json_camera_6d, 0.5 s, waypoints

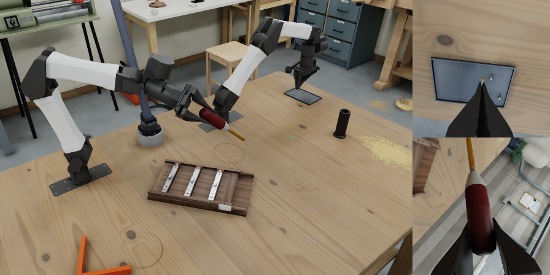R 8 -62 1024, 90 43 -5, 44 -90 9, 35. L 418 -231 1590, 5 83 55, -56 -44 71, 2. Camera 782, -2 -82 -58
{"right": {"position": [0.008, -0.062, 1.024], "rotation": [0.002, 0.105, 0.994, 0.436, -0.895, 0.094], "gripper": 0.035}, "left": {"position": [0.418, -0.231, 1.590], "rotation": [-0.828, 0.348, -0.440, -0.559, -0.435, 0.706], "gripper": 0.002}}

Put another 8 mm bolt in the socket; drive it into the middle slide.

{"right": {"position": [0.017, -0.063, 1.037], "rotation": [0.011, 0.089, 0.996, 0.449, -0.891, 0.075], "gripper": 0.030}, "left": {"position": [0.426, -0.189, 1.479], "rotation": [-0.799, 0.382, -0.464, -0.584, -0.310, 0.750], "gripper": 0.000}}
